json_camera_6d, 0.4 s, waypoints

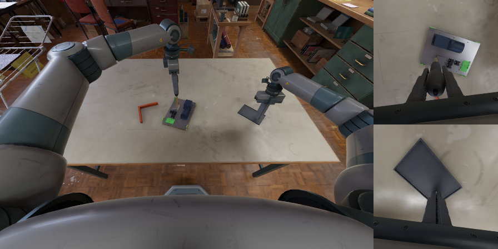R 439 -47 764, -1 71 71, 100 2 -1, 2. L -64 -216 700, 0 55 83, 12 83 -55, 34. Base. Head -1 56. Camera 640, 0 -55 -84
{"right": {"position": [0.439, -0.047, 0.764], "rotation": [0.022, -0.705, 0.709, 1.000, 0.022, -0.010], "gripper": 0.002}, "left": {"position": [-0.064, -0.216, 0.700], "rotation": [0.993, -0.100, 0.064, 0.118, 0.826, -0.551], "gripper": 0.034}, "base": [0.000, 0.000, 0.000], "head": [-0.009, 0.986]}

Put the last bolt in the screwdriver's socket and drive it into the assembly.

{"right": {"position": [0.439, -0.067, 0.731], "rotation": [0.022, -0.705, 0.709, 1.000, 0.020, -0.012], "gripper": 0.000}, "left": {"position": [-0.064, -0.242, 0.658], "rotation": [0.993, -0.100, 0.063, 0.118, 0.829, -0.547], "gripper": 0.024}, "base": [0.000, 0.000, 0.000], "head": [-0.011, 0.986]}
